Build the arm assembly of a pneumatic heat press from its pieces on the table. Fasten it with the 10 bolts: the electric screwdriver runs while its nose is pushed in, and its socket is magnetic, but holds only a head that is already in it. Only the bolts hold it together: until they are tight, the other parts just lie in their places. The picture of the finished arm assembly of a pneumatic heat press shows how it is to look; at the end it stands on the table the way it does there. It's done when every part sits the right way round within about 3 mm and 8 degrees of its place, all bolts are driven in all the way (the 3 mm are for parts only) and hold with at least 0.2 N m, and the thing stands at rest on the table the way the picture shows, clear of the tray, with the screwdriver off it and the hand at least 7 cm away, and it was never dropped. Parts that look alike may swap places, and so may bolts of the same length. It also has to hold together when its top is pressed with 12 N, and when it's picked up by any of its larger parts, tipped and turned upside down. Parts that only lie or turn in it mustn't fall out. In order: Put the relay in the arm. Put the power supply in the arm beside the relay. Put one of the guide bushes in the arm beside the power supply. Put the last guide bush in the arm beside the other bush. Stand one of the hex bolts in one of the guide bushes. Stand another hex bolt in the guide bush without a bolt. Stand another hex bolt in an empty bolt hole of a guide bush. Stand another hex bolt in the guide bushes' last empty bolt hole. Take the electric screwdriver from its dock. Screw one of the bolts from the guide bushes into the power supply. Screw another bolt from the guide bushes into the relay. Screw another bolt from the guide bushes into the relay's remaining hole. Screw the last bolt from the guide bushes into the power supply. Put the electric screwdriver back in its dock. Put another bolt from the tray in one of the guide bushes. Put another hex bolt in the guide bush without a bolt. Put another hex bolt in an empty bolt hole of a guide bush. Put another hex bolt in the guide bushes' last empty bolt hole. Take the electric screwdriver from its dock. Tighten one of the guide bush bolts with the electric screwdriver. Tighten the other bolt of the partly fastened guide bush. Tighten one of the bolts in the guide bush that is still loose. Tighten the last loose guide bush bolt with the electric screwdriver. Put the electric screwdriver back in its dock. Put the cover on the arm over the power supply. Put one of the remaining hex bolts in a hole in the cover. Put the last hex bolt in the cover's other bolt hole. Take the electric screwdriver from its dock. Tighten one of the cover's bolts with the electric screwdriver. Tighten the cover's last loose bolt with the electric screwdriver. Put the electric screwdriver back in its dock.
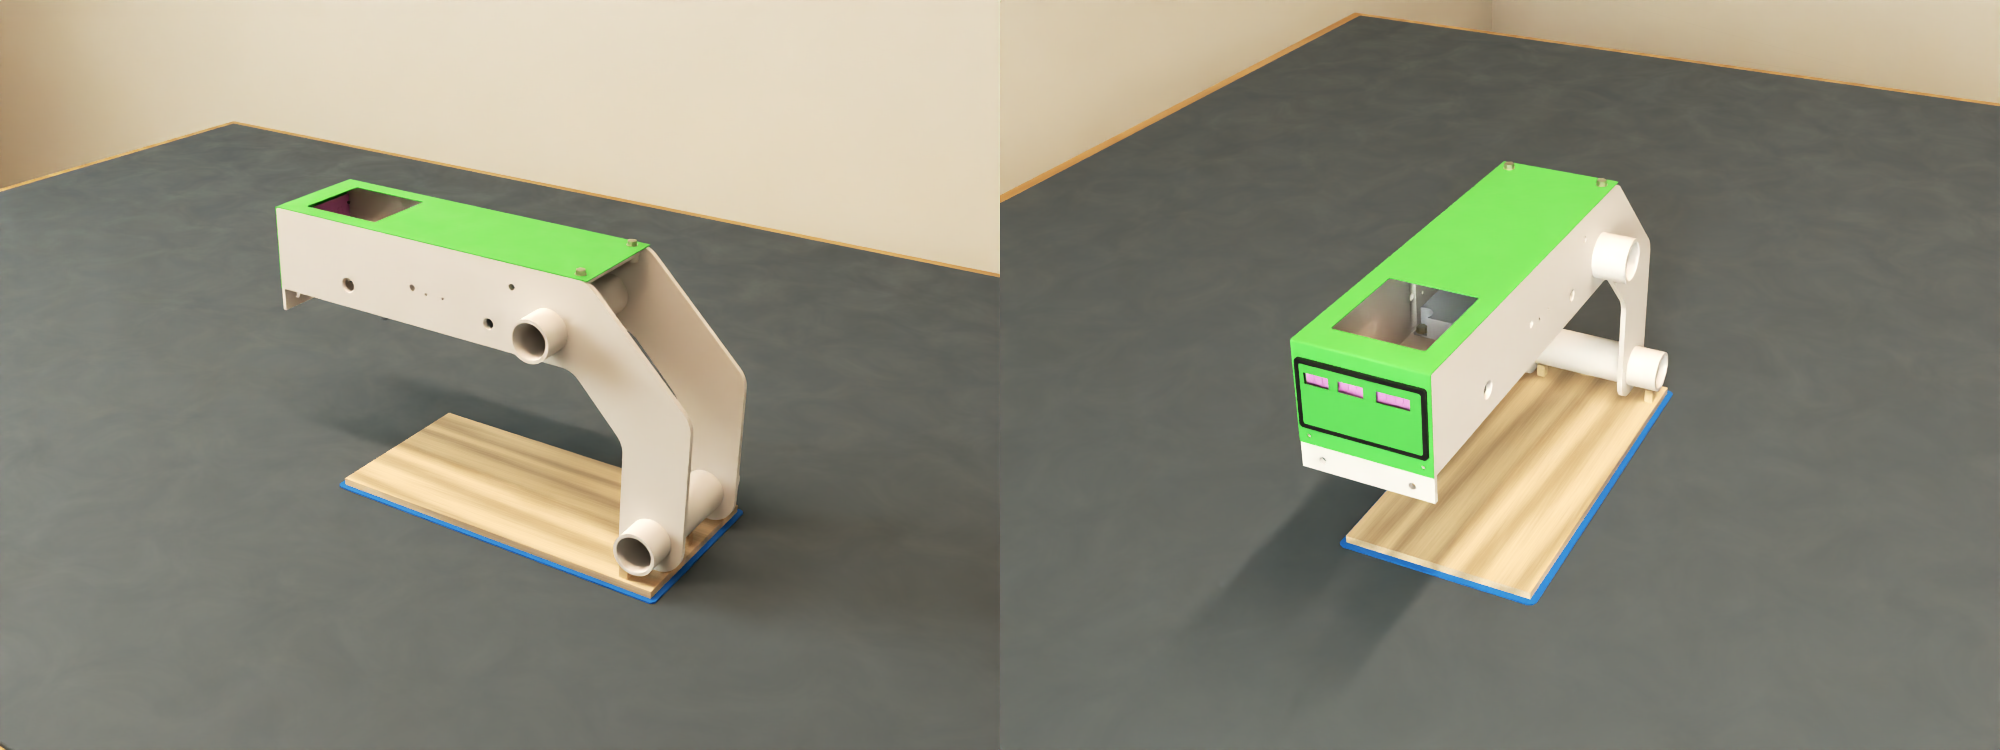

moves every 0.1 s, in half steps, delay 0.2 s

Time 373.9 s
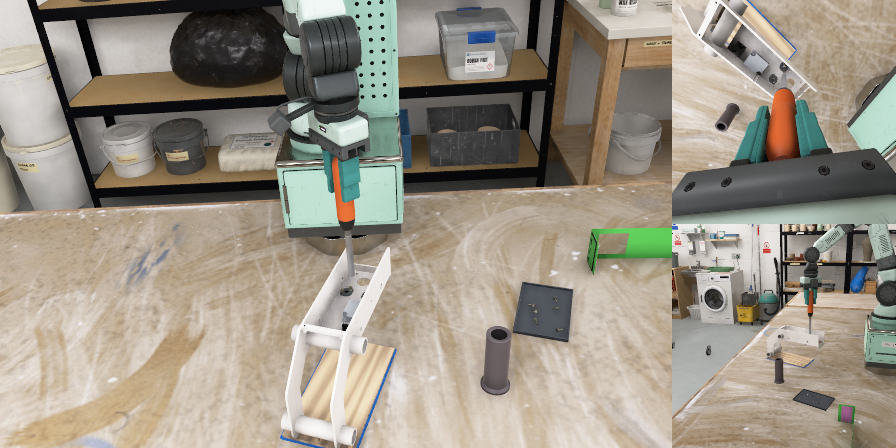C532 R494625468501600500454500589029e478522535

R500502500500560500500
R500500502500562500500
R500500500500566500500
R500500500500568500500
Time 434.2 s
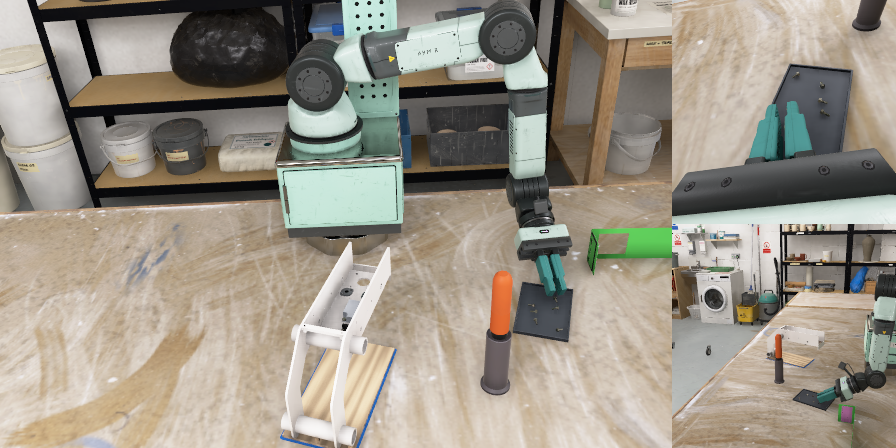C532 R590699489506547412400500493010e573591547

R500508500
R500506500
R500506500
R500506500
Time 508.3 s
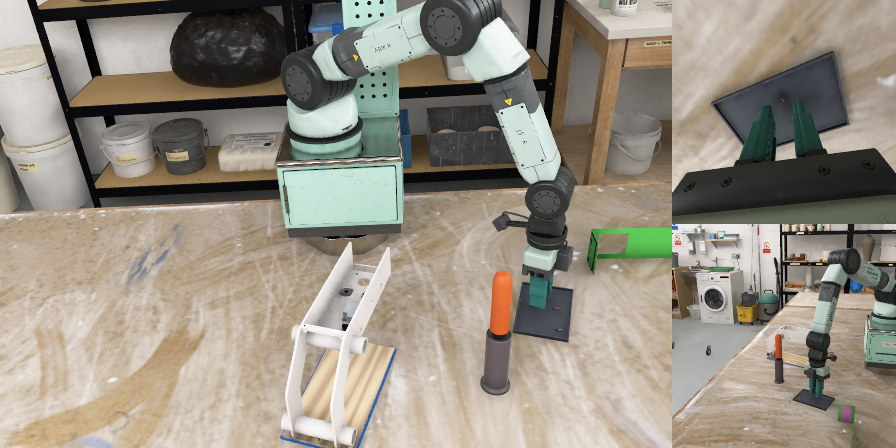C532 R581700485502600499553500585023e544571506

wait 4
R500500500500502500487
R498504500
R498508498500500500500
R498510498
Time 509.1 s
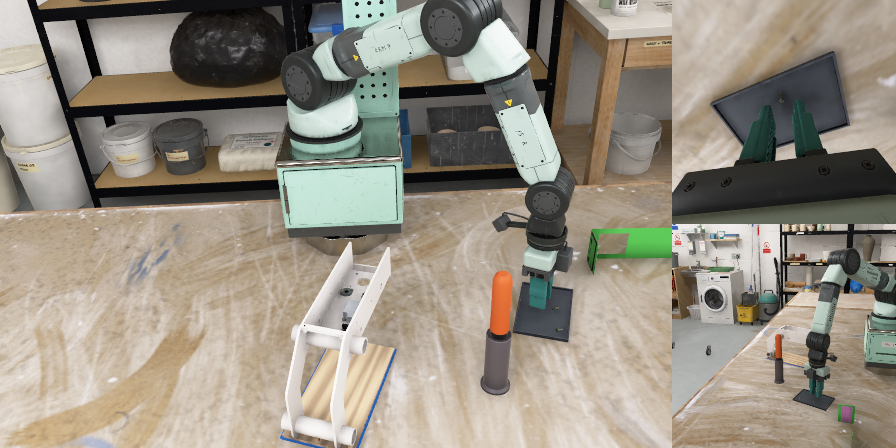C532 R581700485502600499554500584023e545571506

R500510500
R500510500
R500508500
R500508500
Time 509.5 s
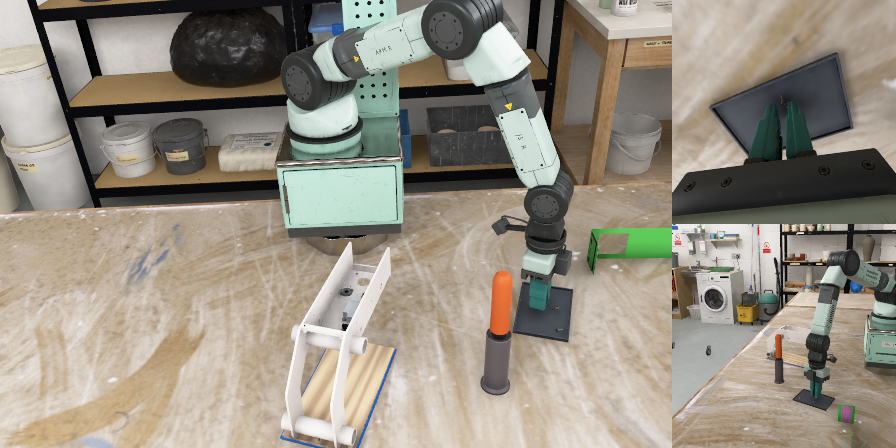C532 R581702485502600499554500584010e545572505

R500508500
R500506500
R500504500
R500504500
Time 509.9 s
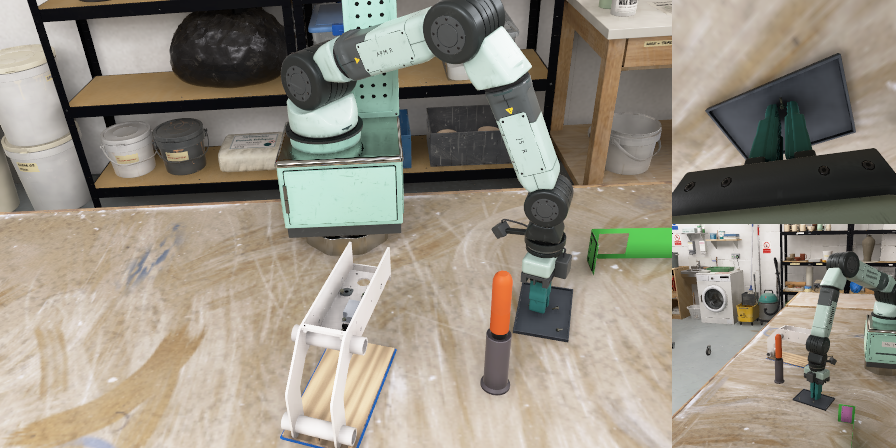C532 R581704485502600499554500584010e546574505

R500500500
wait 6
R500500500500500500490
hold
hold
hold
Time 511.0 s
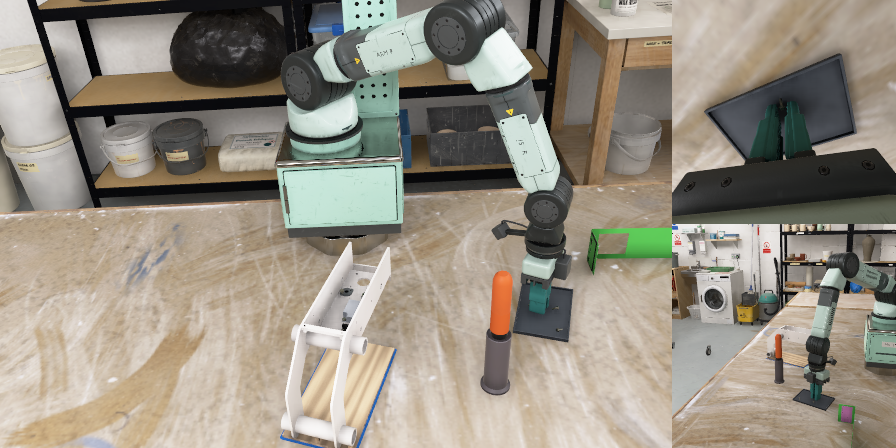C532 R581704485502600499554500584007e546574505

R500496500
R500486500
R500478500
R498478500
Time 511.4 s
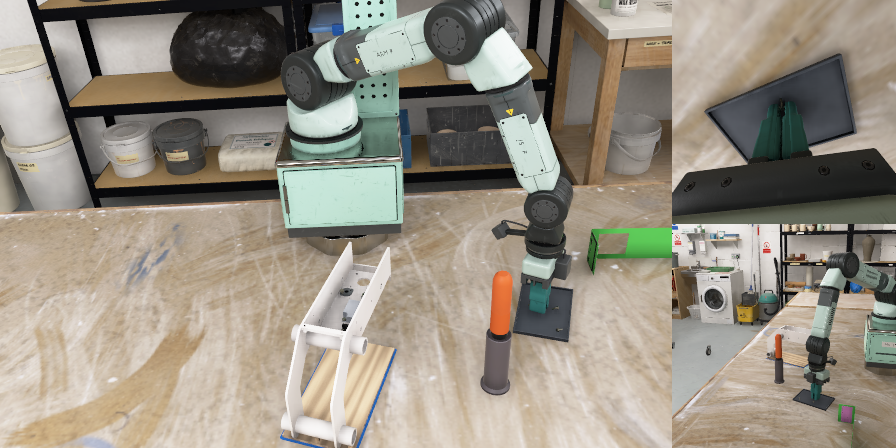C532 R581703485502600499554500584006e545573505

R498482500
hold
hold
hold
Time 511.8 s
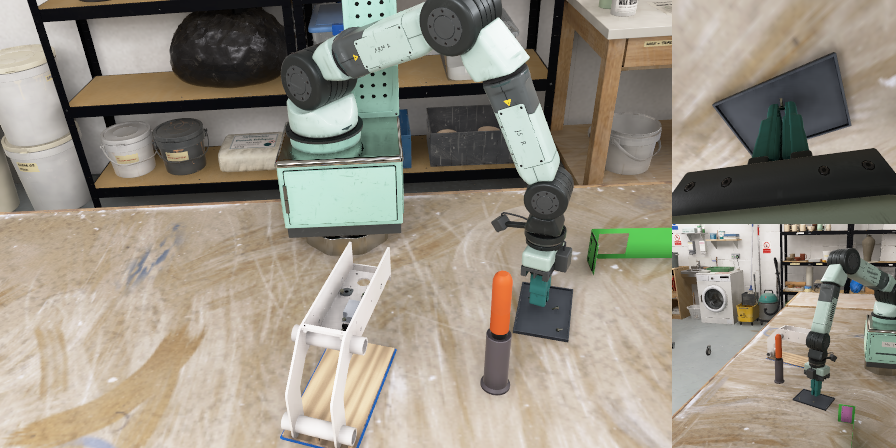C532 R581699485502600499554500584006e544570506

hold
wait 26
R502498504500510500500
R503496508500528500500
R503496514500544500500
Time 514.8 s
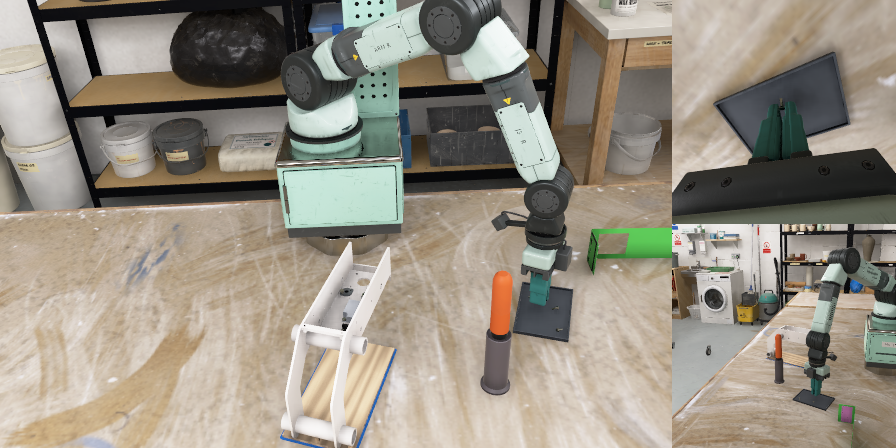C532 R581699485502600499556500583006e544570506

R501496516500554500500
R503494516500560500500
R503494514500558500500
R503494516500558500500
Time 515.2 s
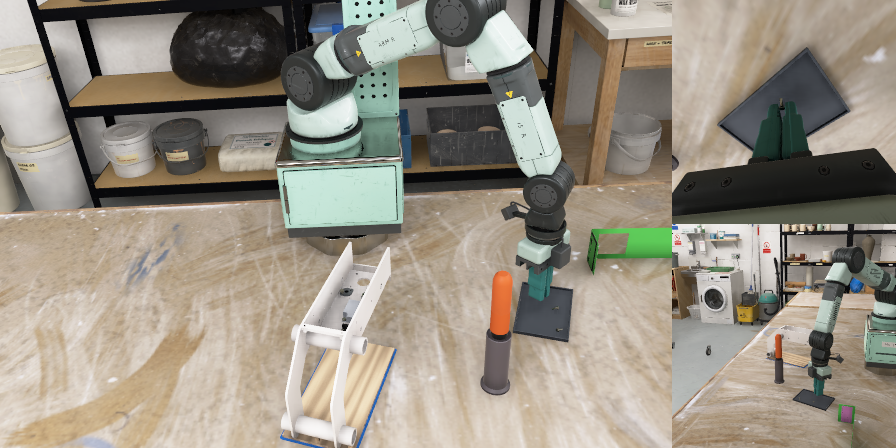C532 R581698489501600499583500556006e548568512

R502496518500560500500
R502496518500560500500
R504498518500558500500
R503506514500546500500
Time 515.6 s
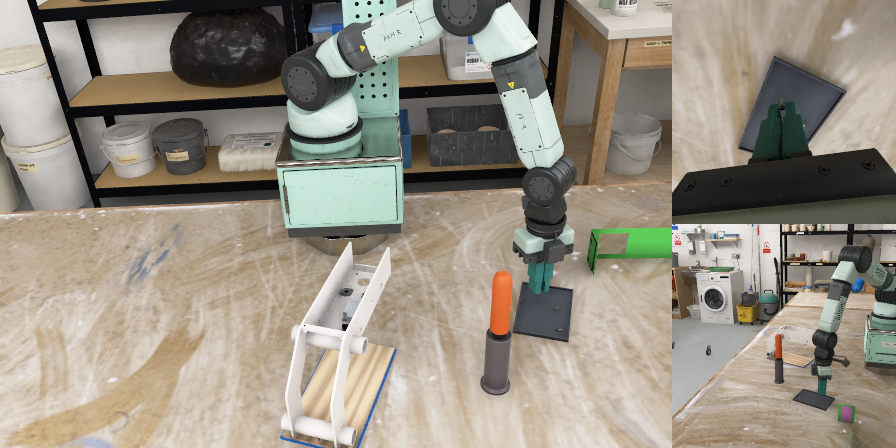C532 R582697492500600498599500515006e551567518

R501522506500524500500
R500528502
R500522500500502500500
R500514500
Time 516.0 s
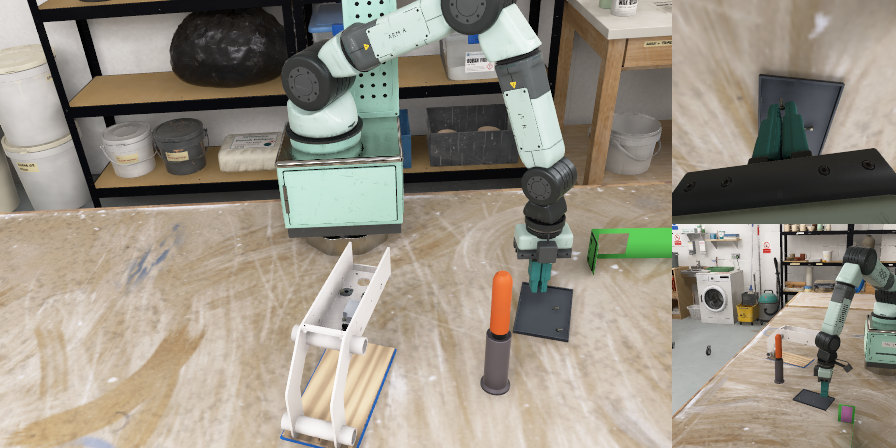C532 R582701494500600498600500493006e554569520

R500508500
hold
hold
hold
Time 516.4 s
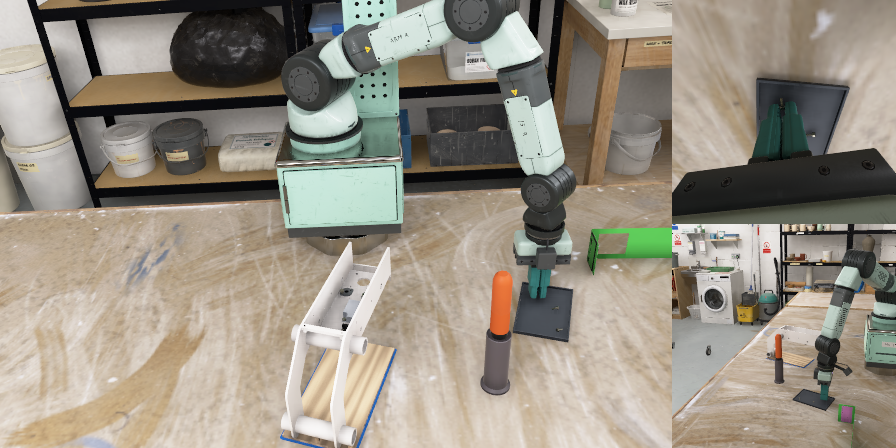C532 R582703494500600498600500493006e555571520

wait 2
R500502500
hold
R498504500
R498504500
R500506500
R500506500
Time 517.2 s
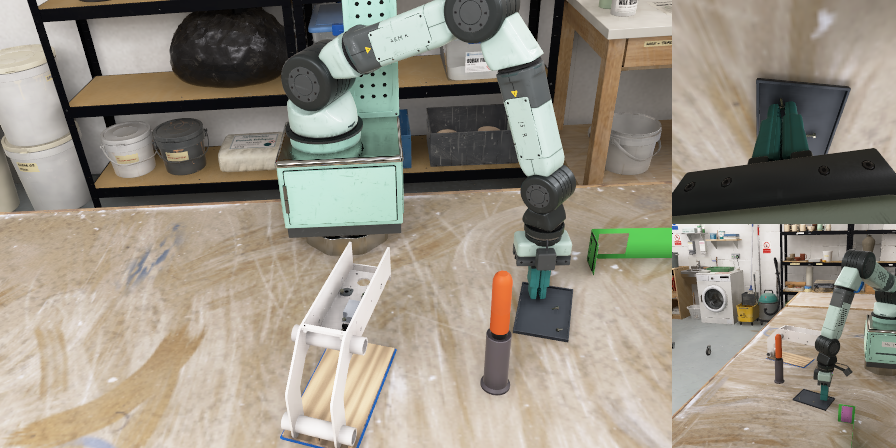C532 R582703494500600498600500493006e555571519

R500506500
R500504500
R500500500
hold
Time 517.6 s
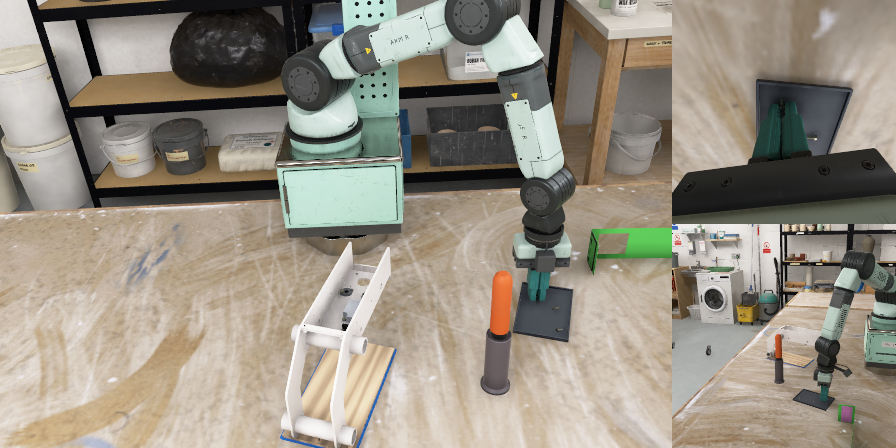C532 R582704494500600498600500493006e555572519

hold
hold
hold
hold
R500500500500500500514
R500500500500500500510
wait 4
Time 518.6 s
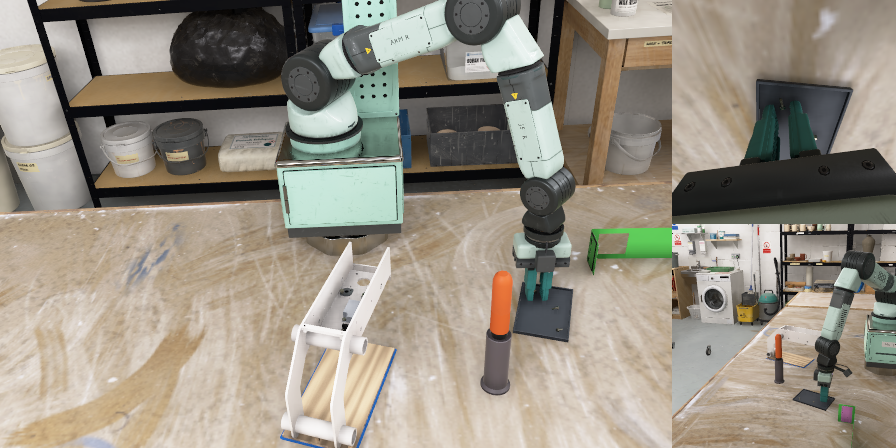C532 R582704494500600498600500493016e555572519

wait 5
R500494500502500500508
R502478502504500500500
R502464504512500499500
R501460508532500499500
R499468508548500498500
R501480508556500495500
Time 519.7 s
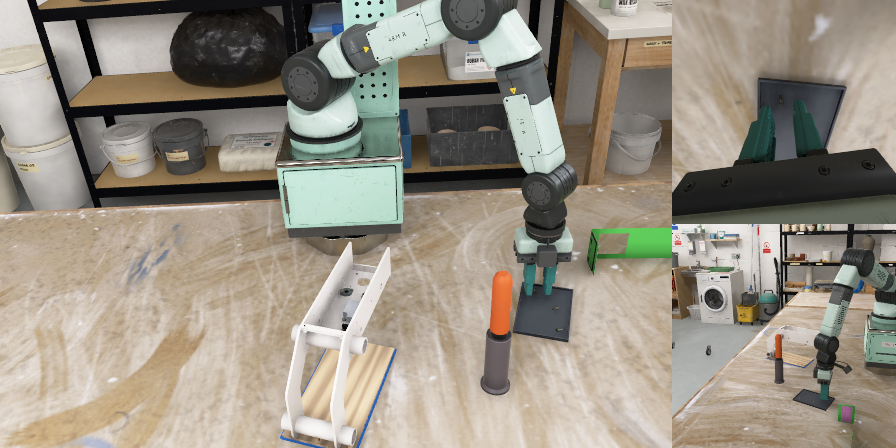C532 R582699495500600505600500493024e550569514

R501494508560500495500
R501504508562500495500
R501510508562500495500
R501510506562500495500
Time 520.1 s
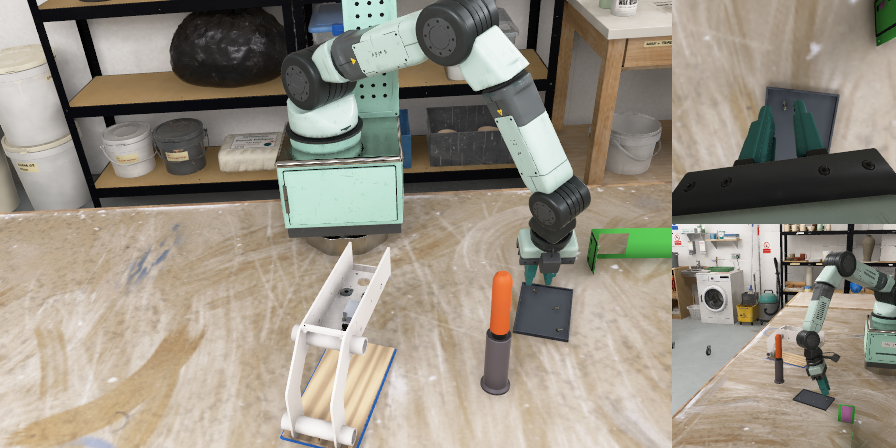C532 R582695496503590544600500493024e539580496

R501508506558500497500
R498506504550500498500
R500502504538500497500
R498500502528502498500
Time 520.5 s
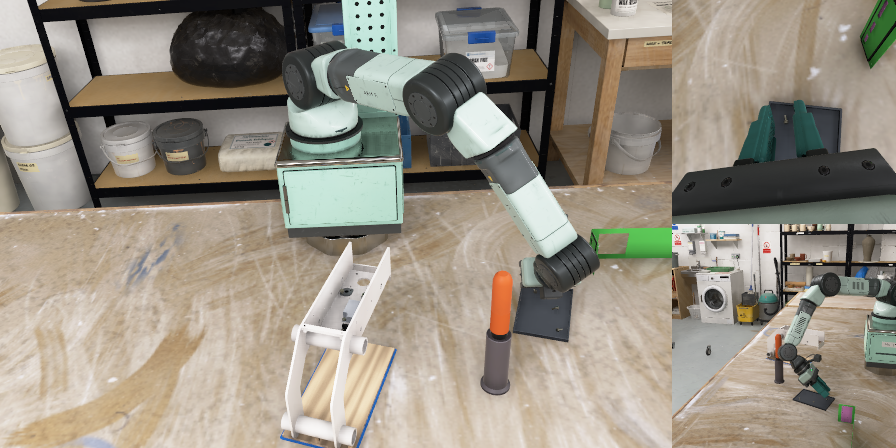C532 R582697498505563578600500494024e535603486

R500500502516500499500
R500500500508500499500
R500500502506500499500
hold
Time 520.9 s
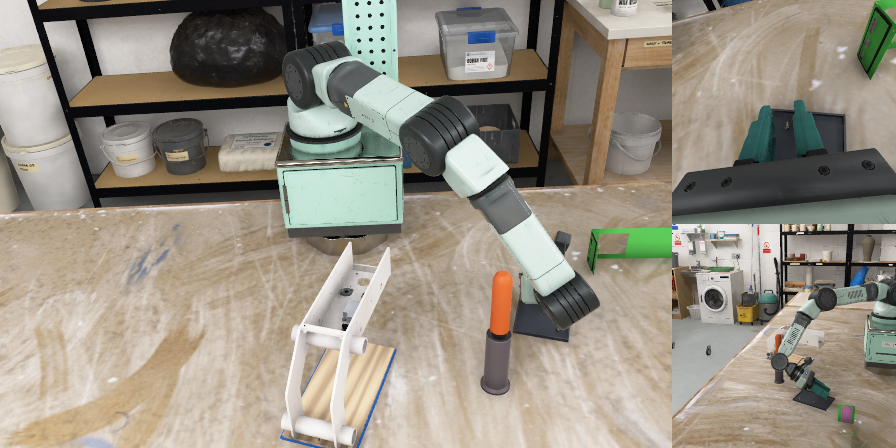C532 R582697498506549587600500493024e533613485

hold
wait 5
R500502500500500500486
R500506500500498500500
R500510502500496500500
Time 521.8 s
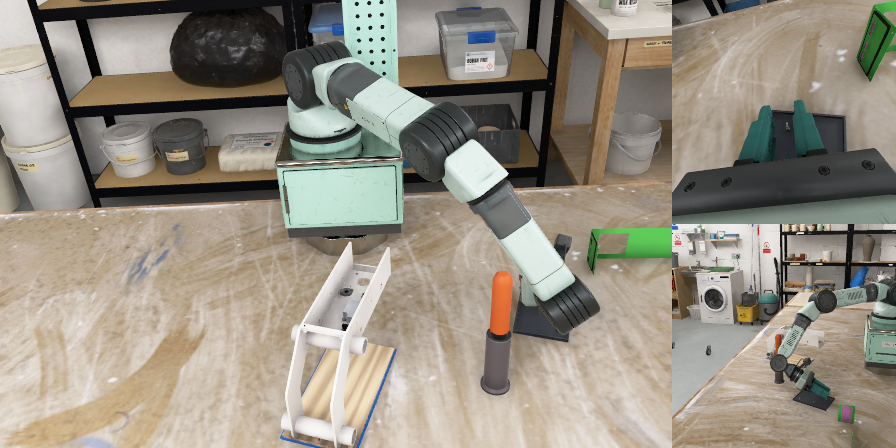C532 R582697498506547588600500493024e533614485

R500512502
R500510500
R500510500
R500510500
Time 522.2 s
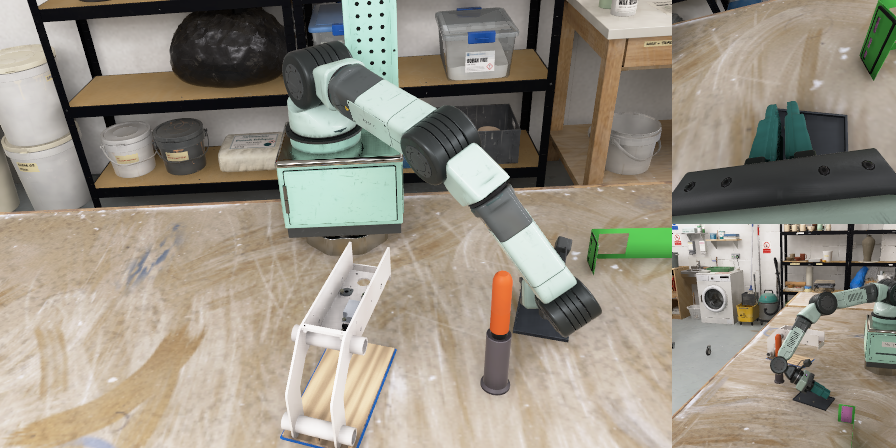C532 R582699498505547588600500495010e534617486

R500508500
R502506500
R502504500
R500504500
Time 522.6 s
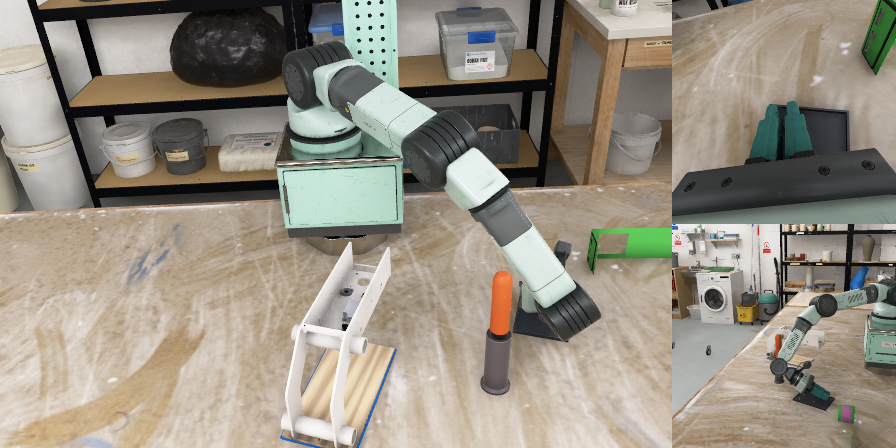C532 R582700498505547588600500495010e534619486

R500504500
R500504500
R500500500
hold
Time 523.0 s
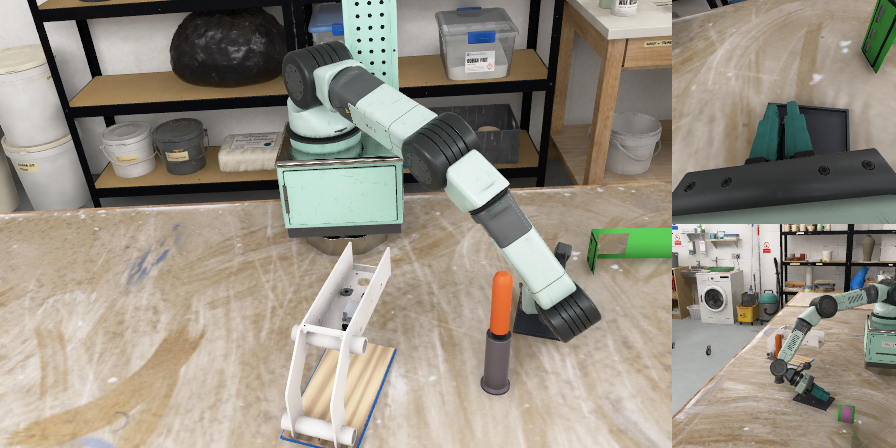C532 R583701498505547588600500495010e534619487

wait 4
R500500502500500500490
hold
hold
hold
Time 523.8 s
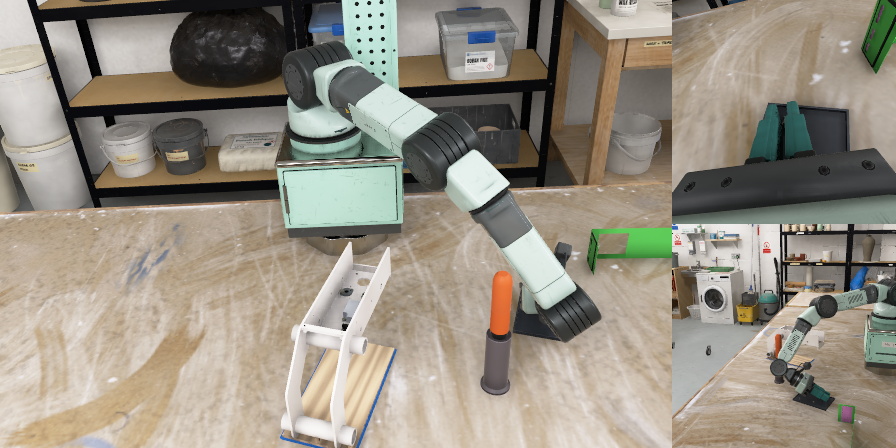C532 R582701498505547588600500495006e534619487

hold
R500494500
R498484500
R500476498
R500476500
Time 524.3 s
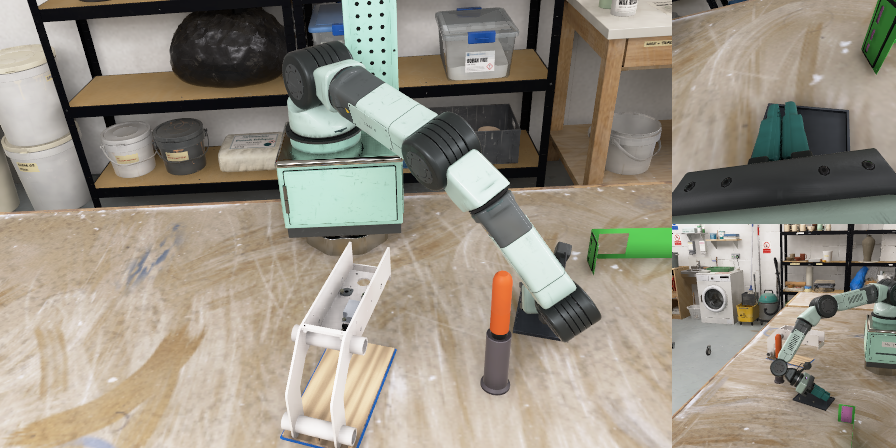C532 R582700498505547588600500495006e534617486

R500484500
hold
hold
R500500500
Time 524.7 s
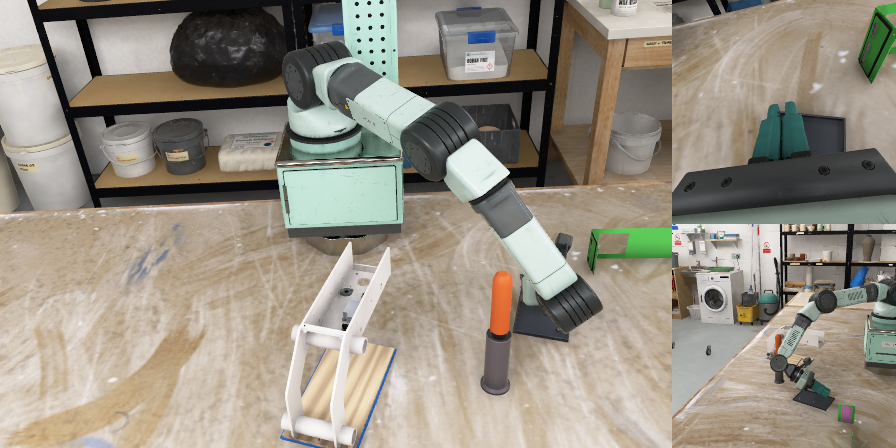C532 R582696498505547588600500495006e534614486

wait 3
R494490497488506501500
R485474491474514502500
R473464484460518505500
R460464479451520508500
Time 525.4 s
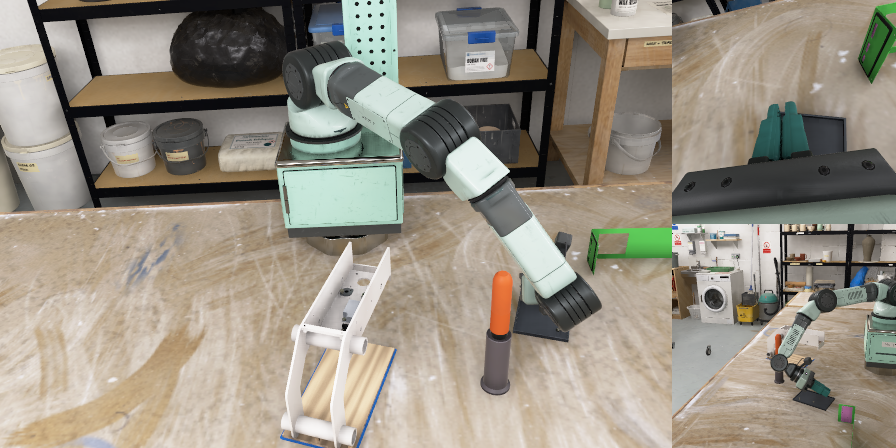C532 R582695498507552585600500492006e532603485

R452464476445520511500
R445462473443520515500
R441462473443520517500
R437460471443520519500
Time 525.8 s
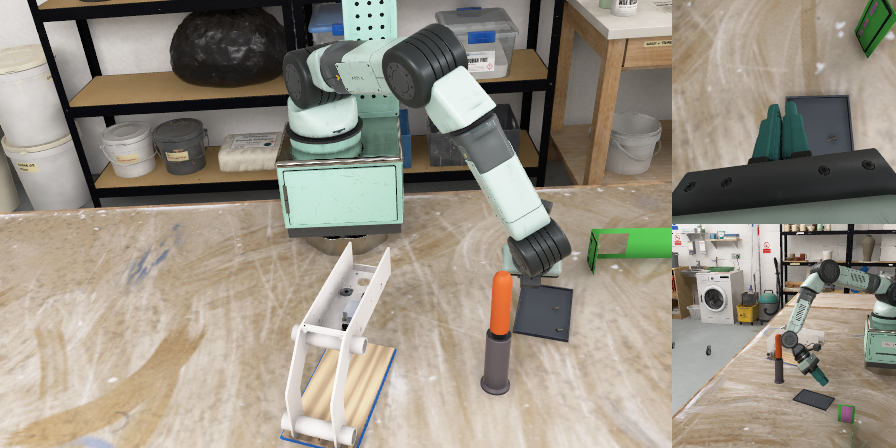C532 R573687494514579559597500477006e527571491

R429456470447522519500
R421452469452524520500
R415450469462526519500
R413450471471526515500
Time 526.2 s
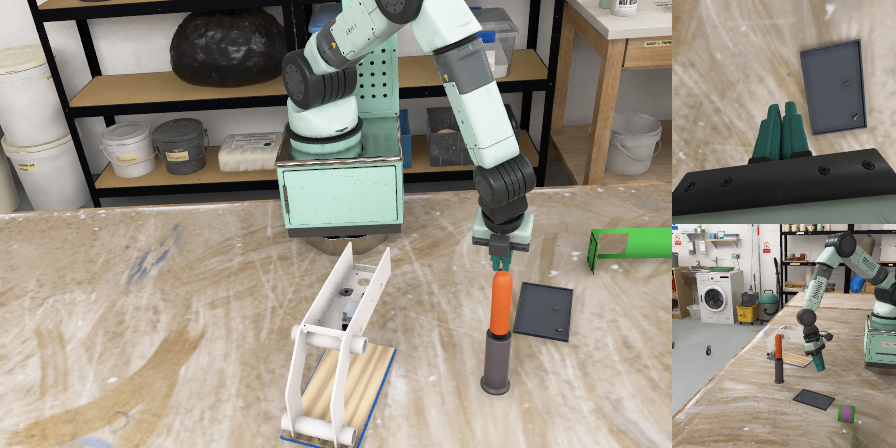C532 R558678487509597521592500461006e526549508

R411452474483528510500
R412454478494528505500
R412454478502528502500
R414456477504526498500
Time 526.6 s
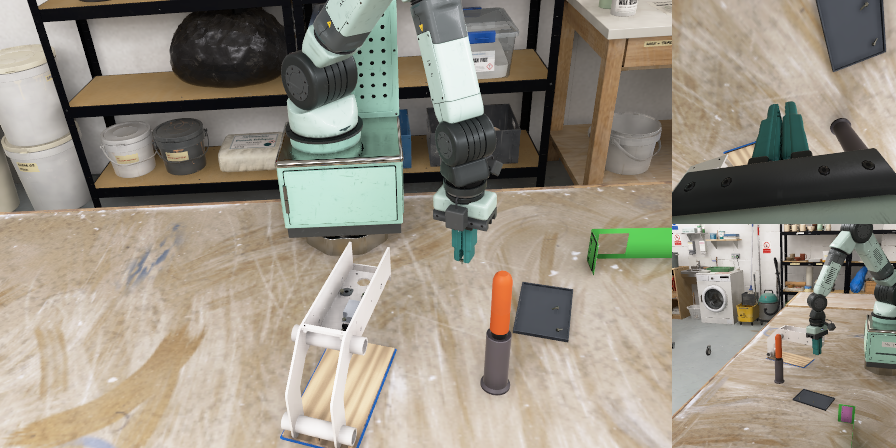C532 R540667481502600502582499443006e519537518

R410458476504528498500
R410460476502530500500
R405464474497532508500
R403472474489534517500
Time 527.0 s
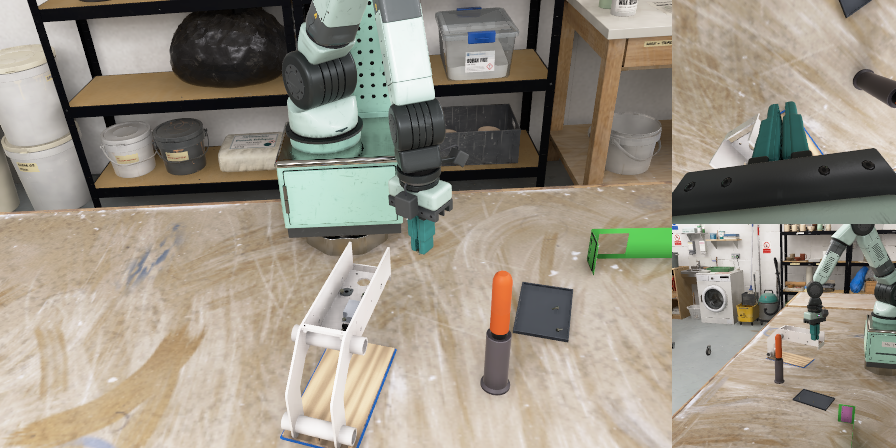C532 R520658476504600503568500427006e507532520

R410492476484534525500
R428516480483532530500
R453540486486522523500
R477556492493510511500
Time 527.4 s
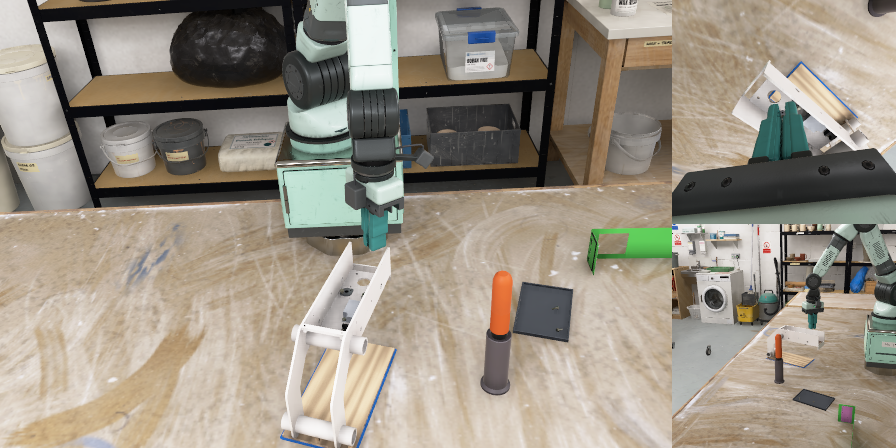C532 R501654471491600496548500413006e509531523

R492556497
R496548498
R498534498
R500522500
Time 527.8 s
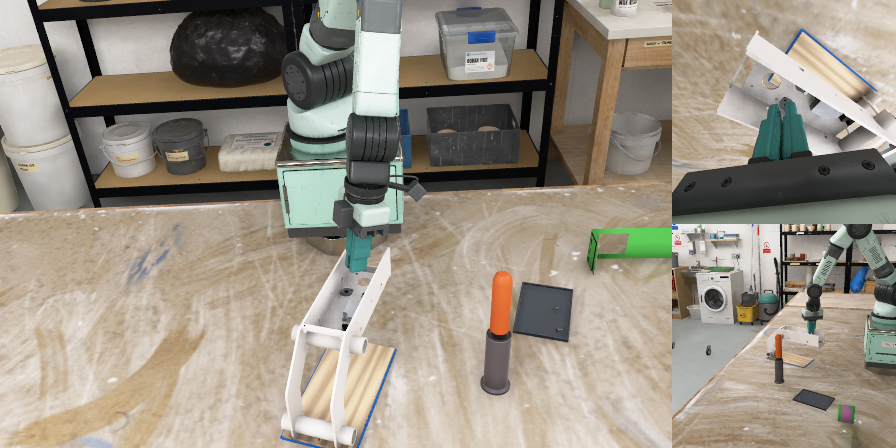C532 R496665470483598492542500409006e514538514

R500512500
R500506500
R500504498
hold
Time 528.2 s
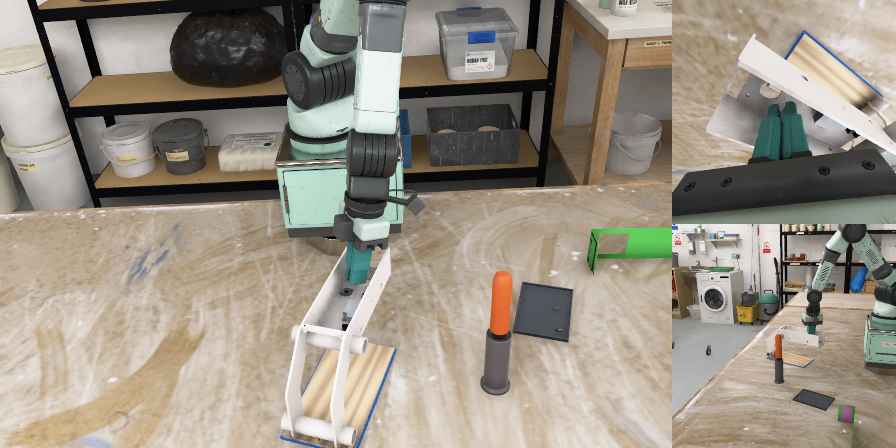C532 R496669470483598492542500409006e514540512

hold
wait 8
R500502500
R500506500
R500506500
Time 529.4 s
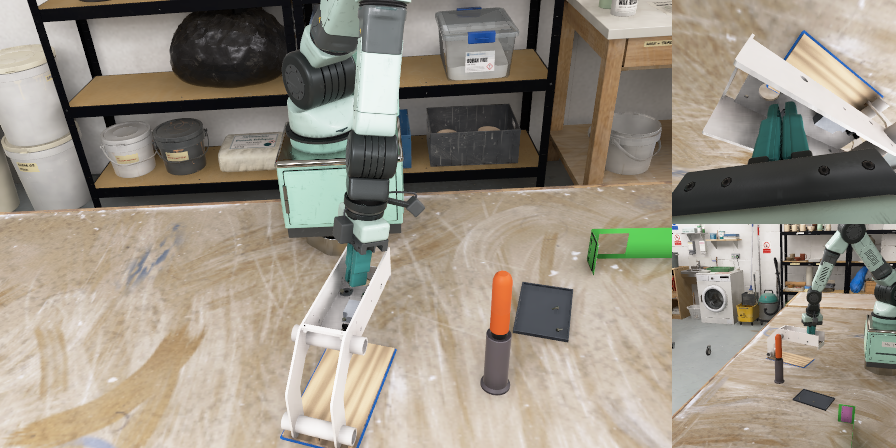C532 R496670469483598492542500409006e514540511

R500504500
R500504500
R502504500
hold
